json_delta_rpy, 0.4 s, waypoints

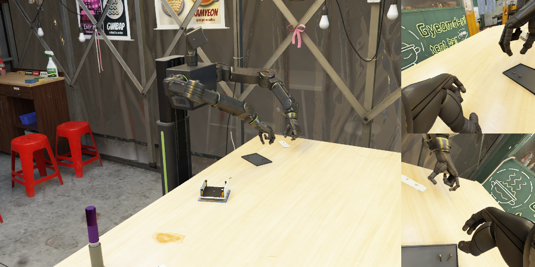R 561 -88 103, 2 7 -100, 89 46 5, 20, tips 13 23 105, 20 56 105, 6 56 105, -9 34 55, -18 34 49. L 602 90 68, -22 -36 -91, -86 51 0, 29, tips 13 -10 91, 13 -68 91, 5 -37 62, -8 -34 55, -18 -33 50. Base. Camera 1473 -1951 837, -55 78 -31, 82 57 -5

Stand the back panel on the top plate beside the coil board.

{"right": {"position": {"x": 0.2, "y": -0.9, "z": -0.2}, "rotation": {"roll": 0.1, "pitch": 0.0, "yaw": 0.0}, "index": {"index_x": -0.1, "index_y": -0.4, "index_z": 0.0}, "middle": {"middle_x": 0.0, "middle_y": 0.2, "middle_z": -0.1}, "ring": {"ring_x": 0.0, "ring_y": 0.0, "ring_z": 0.1}, "little": {"little_x": 0.1, "little_y": 0.0, "little_z": 0.1}}, "left": {"position": {"x": 0.3, "y": -0.9, "z": 0.0}, "rotation": {"roll": 0.1, "pitch": 0.0, "yaw": 0.0}, "thumb": {"thumb_x": 0.1, "thumb_y": 0.1, "thumb_z": 0.0}, "index": {"index_x": -0.1, "index_y": -0.1, "index_z": 0.0}, "middle": {"middle_x": 0.0, "middle_y": -0.1, "middle_z": -0.6}, "little": {"little_x": 0.3, "little_y": 0.0, "little_z": 0.0}}, "base": {"forward": 4.9, "left": 31.4, "turn_left": 0.0}}
